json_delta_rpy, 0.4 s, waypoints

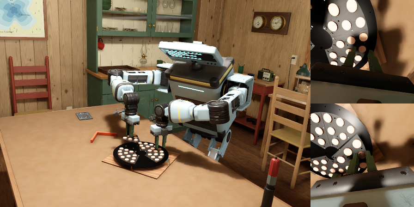R 492 -180 94, 1 0 -100, -22 -97 0, 20. L 418 -19 54, 0 -1 -100, -90 43 0, 33. Base. Camera 1582 779 719, -77 -56 -29, -60 80 6

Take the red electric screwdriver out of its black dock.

{"right": {"position": {"x": 0.3, "y": 0.0, "z": -0.5}, "grip": 0.00}, "left": {"position": {"x": 10.6, "y": 76.3, "z": 56.6}, "rotation": {"roll": 0.4, "pitch": -0.3, "yaw": 3.6}}}
